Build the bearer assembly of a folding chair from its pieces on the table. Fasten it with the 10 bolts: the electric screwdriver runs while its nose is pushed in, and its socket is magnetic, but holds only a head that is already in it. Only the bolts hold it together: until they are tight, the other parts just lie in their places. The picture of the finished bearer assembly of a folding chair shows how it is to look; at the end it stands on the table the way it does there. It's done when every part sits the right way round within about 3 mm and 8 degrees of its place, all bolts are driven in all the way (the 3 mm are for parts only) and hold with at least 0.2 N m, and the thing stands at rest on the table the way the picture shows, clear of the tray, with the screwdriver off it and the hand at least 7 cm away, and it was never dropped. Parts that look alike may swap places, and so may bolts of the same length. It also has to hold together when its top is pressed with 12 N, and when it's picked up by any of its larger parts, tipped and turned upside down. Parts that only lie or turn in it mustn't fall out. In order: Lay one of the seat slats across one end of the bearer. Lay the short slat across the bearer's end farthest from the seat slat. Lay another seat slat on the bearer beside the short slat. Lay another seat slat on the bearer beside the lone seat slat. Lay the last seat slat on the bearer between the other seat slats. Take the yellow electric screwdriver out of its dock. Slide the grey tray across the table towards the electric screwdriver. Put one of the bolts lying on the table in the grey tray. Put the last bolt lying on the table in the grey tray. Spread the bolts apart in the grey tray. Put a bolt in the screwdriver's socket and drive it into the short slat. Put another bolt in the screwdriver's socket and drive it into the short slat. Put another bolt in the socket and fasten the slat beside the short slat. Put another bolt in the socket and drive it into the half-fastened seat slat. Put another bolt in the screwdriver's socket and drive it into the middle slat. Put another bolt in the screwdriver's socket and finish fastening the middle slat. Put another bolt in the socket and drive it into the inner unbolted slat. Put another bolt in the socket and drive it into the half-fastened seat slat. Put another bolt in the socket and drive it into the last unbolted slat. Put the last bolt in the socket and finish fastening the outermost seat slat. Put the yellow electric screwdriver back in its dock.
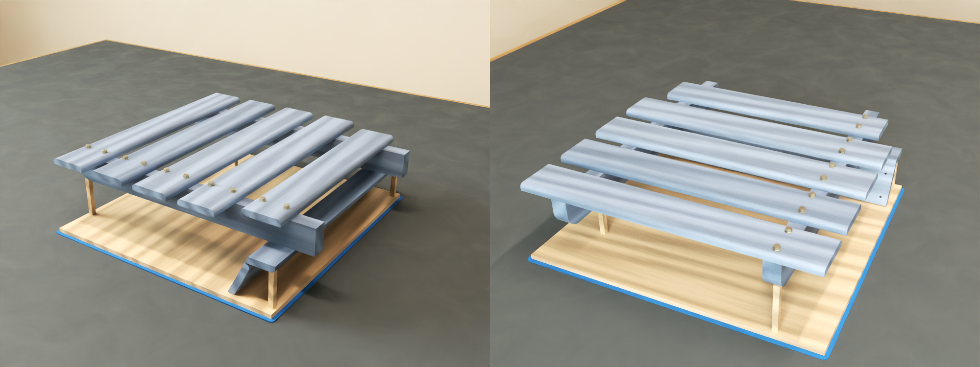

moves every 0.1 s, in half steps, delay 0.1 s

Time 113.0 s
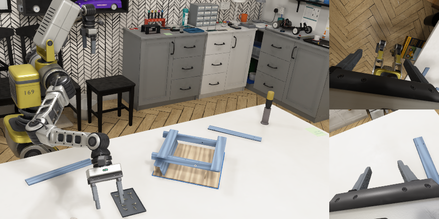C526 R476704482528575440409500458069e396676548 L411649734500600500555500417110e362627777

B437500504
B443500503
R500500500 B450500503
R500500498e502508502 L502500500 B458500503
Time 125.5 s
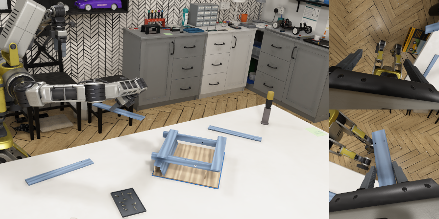C526 R456703669441574531546500589043e445651596 L378649713500600500556500417110e332627758

R502502498 L502502500 B544500495
R502502496500502500500 L504500498 B549500494
B553499494
R502500498 B558499493
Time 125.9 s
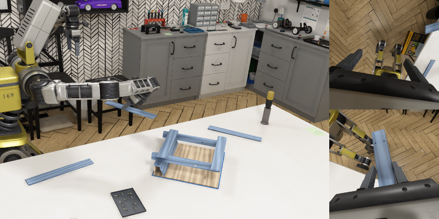C526 R472704677441574532548500588043e460651604 L395649722500600500554500416110e349627768

B562500493
R500500500 B565500493
B568500493
R500500498 L502500498 B571499492
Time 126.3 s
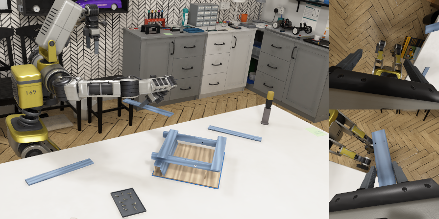C526 R494704688442574534550500587043e481651615 L419649735500600500552500415110e374627781

R502500498 B573499491
R500500498 L502502500500502500500 B574499491
L500500500 B574500492
B575500492
